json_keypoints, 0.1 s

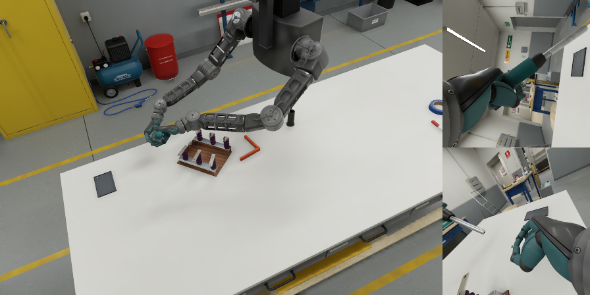R 702 -169 121, 11 87 -48, 99 -15 -4, 0, tips 18 39 106, 20 51 108, 7 44 66, -10 42 59. L 779 20 285, 82 32 -48, -55 69 -47, 0, tips 36 -63 103, 20 -36 69, 6 -35 69, -9 -32 63. Base. Camera 1077 1098 1340, -36 -60 -71, -81 58 -8
{"right": {"points": [688.3, -273.7, 178.4, 692.2, -167.5, 121.8, 711.9, -170.5, 120.9], "thumb": [18.2, 39.3, 105.9], "index": [19.9, 51.2, 108.1], "middle": [6.6, 44.5, 66.1], "ring": [-9.8, 41.5, 59.0]}, "left": {"points": [681.2, -18.0, 342.8, 773.7, 27.3, 280.6, 784.7, 13.5, 289.9], "thumb": [35.7, -63.3, 103.0], "index": [19.7, -36.1, 69.3], "middle": [5.5, -35.1, 68.6], "ring": [-9.2, -32.4, 62.7]}, "base": [0.0, 0.0, 0.000]}

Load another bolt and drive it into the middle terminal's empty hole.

{"right": {"points": [688.7, -273.7, 178.6, 692.6, -167.5, 122.0, 712.3, -170.6, 121.2], "thumb": [19.1, 42.3, 104.0], "index": [20.1, 48.5, 106.7], "middle": [6.5, 44.5, 66.1], "ring": [-9.7, 41.5, 58.9]}, "left": {"points": [681.6, -17.9, 344.1, 773.9, 27.2, 281.3, 784.9, 13.4, 290.7], "thumb": [34.6, -65.4, 102.0], "index": [20.8, -44.1, 56.4], "middle": [5.3, -46.1, 59.7], "ring": [-10.2, -40.5, 53.0]}}
